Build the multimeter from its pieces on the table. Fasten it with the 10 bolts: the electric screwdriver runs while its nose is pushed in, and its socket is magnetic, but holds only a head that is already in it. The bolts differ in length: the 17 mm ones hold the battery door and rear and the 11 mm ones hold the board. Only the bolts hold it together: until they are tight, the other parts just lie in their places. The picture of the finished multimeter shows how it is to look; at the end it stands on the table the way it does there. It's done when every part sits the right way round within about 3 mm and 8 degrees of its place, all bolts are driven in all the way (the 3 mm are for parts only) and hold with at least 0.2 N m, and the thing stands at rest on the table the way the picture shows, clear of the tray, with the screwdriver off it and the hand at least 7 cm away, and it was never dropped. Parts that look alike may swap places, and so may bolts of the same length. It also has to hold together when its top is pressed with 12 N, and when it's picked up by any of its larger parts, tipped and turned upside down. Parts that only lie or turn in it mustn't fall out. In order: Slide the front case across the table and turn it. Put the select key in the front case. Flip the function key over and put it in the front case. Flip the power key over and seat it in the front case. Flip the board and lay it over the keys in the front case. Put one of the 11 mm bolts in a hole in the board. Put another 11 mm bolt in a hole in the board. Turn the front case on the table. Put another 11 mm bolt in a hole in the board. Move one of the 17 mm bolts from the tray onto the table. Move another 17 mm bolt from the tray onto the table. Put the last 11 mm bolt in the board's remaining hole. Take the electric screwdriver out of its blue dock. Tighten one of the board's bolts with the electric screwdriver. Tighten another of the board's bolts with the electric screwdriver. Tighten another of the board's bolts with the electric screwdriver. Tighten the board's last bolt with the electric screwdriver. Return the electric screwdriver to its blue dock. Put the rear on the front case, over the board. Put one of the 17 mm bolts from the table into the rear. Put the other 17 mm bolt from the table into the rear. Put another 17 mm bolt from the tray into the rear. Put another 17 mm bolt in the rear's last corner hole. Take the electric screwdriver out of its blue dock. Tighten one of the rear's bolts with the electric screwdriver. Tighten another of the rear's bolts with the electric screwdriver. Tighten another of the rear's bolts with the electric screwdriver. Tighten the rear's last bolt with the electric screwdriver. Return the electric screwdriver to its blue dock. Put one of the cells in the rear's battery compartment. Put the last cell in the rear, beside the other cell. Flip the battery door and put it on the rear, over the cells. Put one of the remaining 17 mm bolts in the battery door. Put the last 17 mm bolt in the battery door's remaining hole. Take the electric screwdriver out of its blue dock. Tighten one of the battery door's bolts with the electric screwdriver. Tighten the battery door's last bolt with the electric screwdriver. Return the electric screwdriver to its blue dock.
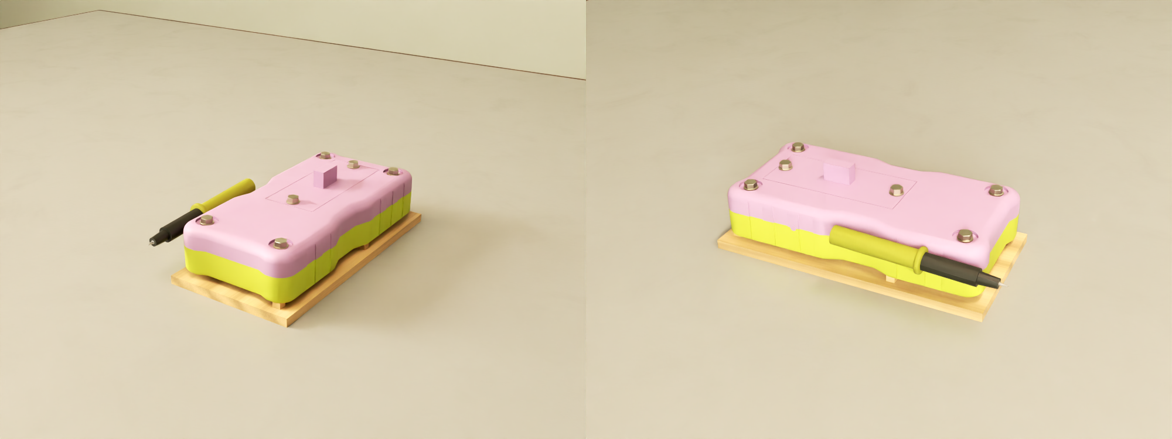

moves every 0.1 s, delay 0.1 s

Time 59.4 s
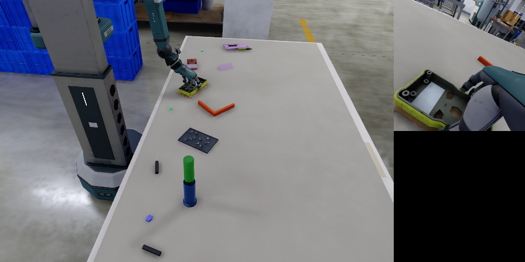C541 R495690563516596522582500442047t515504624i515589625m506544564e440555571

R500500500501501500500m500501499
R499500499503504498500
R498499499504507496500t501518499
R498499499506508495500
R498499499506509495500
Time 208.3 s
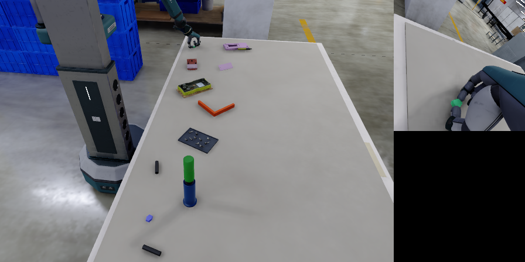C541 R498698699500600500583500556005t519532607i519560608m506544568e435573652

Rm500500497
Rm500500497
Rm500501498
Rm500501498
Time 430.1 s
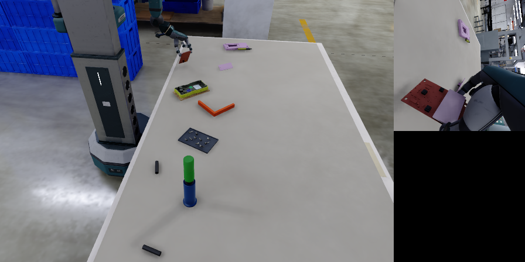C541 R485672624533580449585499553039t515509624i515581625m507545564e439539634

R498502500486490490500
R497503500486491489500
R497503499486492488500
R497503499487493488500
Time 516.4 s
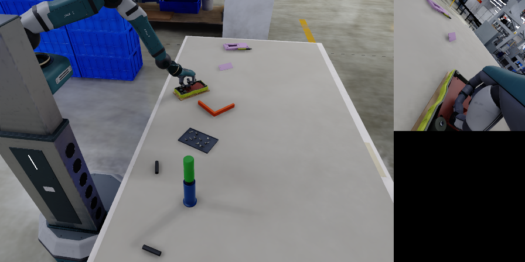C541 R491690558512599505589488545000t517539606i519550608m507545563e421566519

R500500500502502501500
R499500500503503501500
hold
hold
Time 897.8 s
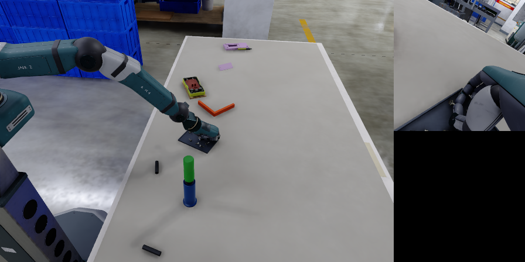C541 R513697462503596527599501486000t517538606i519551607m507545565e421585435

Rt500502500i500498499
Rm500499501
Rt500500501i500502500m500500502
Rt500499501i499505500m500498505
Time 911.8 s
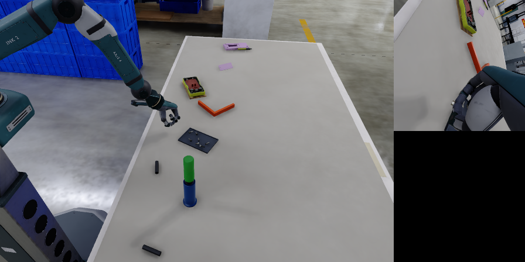C541 R473686473522593470561511579000t518538606i519552608m507544567e409554448

R479501505491483499500
R479502504491484499500
R484510504494488499500
R490517503496493499500
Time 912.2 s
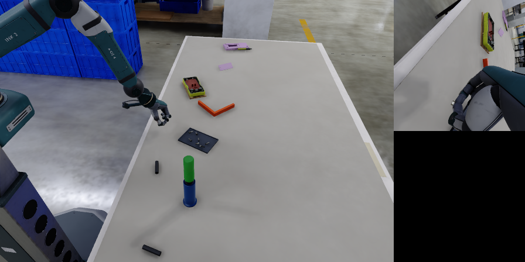C541 R465686475532588464541521589000t518538606i519552608m507544567e407552451

R496514501498497500500
R499505501
hold
hold
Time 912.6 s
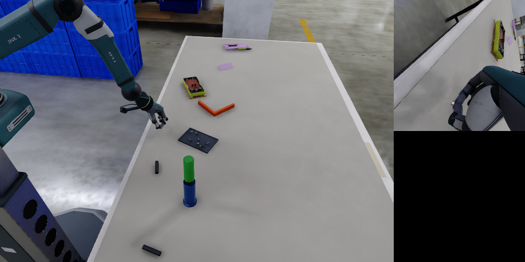C541 R462691476535586463535524590000t518538606i519552608m507544567e407555453

hold
R500503500
R500507500
R500510500
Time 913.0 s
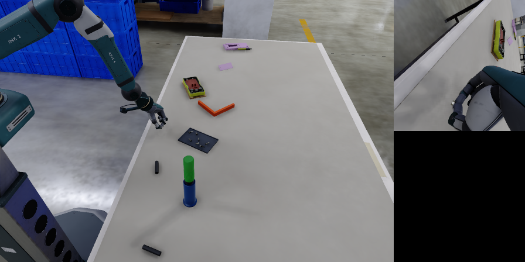C541 R462691476535586463536524590000t518538606i519552608m507544567e407555453

R500510500
R499507500
R499504500
hold
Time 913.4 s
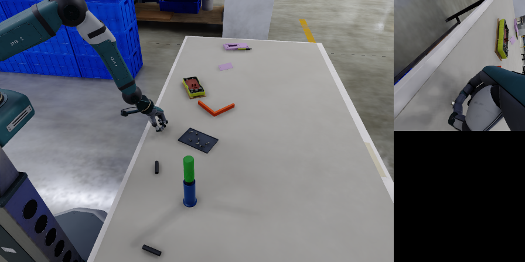C541 R462695476535586463536524590000t518538606i519552608m507544567e409559453

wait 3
R500501500
R500503500i500499499
R500503500m500500501
R500503500
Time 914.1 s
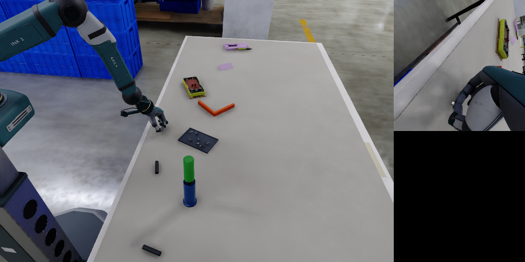C541 R462696476535586463536524590000t518538606i519552608m507544567e409559454

hold
hold
Rm499500501
hold
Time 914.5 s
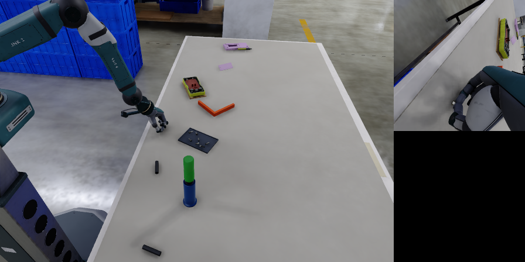C541 R462696476535586463536524590000t518538606i519552608m507543568e409560454

hold
Rt500501500i500499500
Rt501500500i500499500
Rt500498500i500502500m501500500
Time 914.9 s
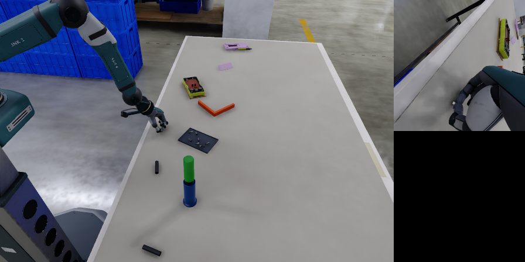C541 R462696476535586463536524590000t517538606i519552608m506543568e409560454

Rt500497500i499503500
hold
Ri500502500
Rt500495501i499506500m499500501
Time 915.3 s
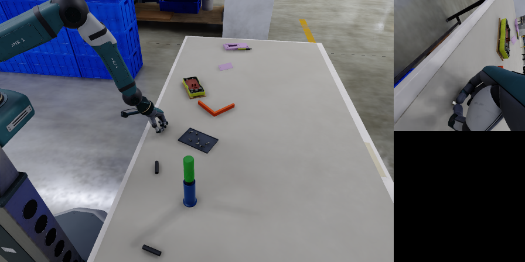C541 R462697476535586463536524590000t517536606i519555608m507543569e409560454

Rt500496501m499500502
Rt500499500m499500504
Rm500499503
Rt500498500i499504500m500500502
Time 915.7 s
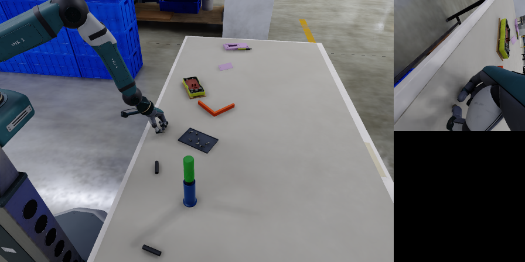C541 R462697476535586463536524590004t517532606i518560608m506543571e409560454

Rm500501502
Ri500504500m500501502
hold
R500494500500501500500i500502500
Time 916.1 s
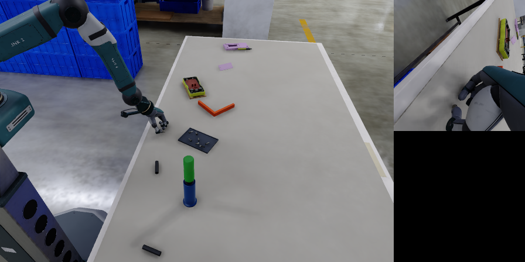C541 R462697476535586463536524590008t517531606i518564607m506544574e409560454

R501481499501502501500
R503476498503506502500i500499500
R504485495505512504500
R506496492507516505500i500498500
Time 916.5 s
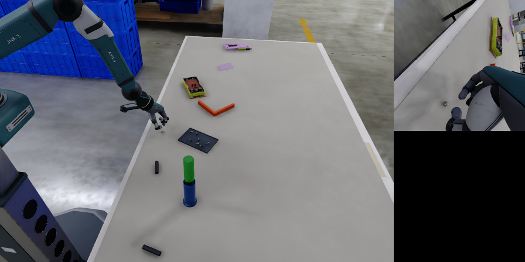C541 R463690475531588464541522589009t517530606i518564608m506544574e407555452

R507500492507517506500
R506501492507517506500
R506501492507517505500
R507501492508517505500
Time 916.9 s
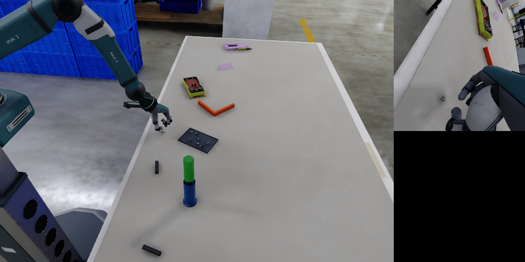C541 R464690472515593468559517578008t517530606i518563608m506544574e409554450

R506501492508518505500
R506501492507518505500
R506501491507517505500
R506502492507516504500
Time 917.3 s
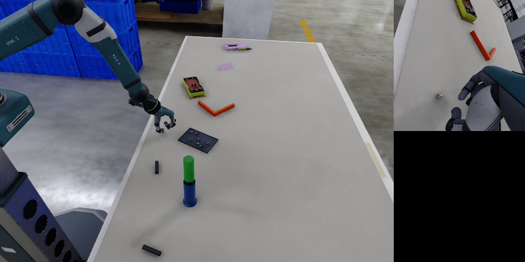C541 R466691469501597476577515563008t517530606i518563608m506544574e410555447

R505502493506514503500
R503501494504510503500
hold
hold
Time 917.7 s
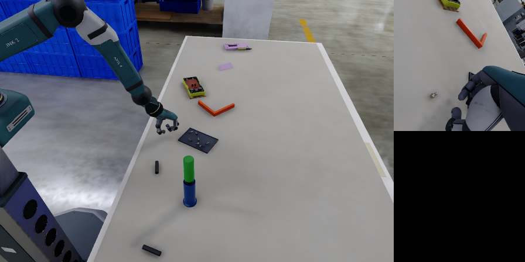C541 R468691467493598484586514549008t517530606i518563608m506544574e411556444

hold
hold
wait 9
R499500501500497497500
R498500502499493493500
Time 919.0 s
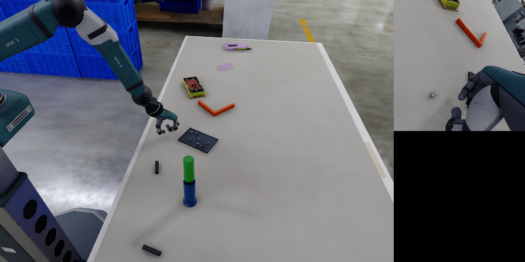C541 R468691467493598484586514550008t517530606i518563608m506544574e412556444

R496500503498489490500
R496501504497488488500
R495501504496487488500
R495501504496487487500
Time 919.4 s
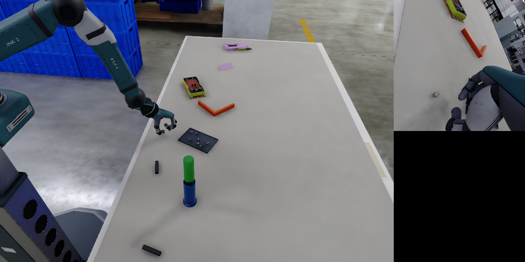C541 R467691468508598481580505560008t517530606i518563608m506544574e411556446

R496501504496488487500
R495502504496488487500
R495502504495488486500
R495502504495488486500
